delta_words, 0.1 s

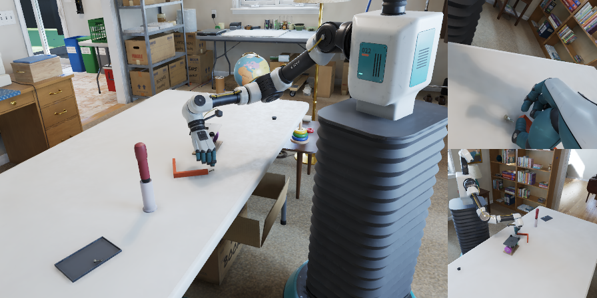R -82 651 1236, 1 100 -1, 40 -1 -92, 4, tips 18 34 106, 18 61 108, 6 44 74, -10 41 66, -21 39 60. Base. Camera 682, -2 43 90, 100 4 0

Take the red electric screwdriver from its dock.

R left 4 up 17 near 1 tipaway 0 open 1t500500500i500500500m500500500r500500500l499500500 B500500500
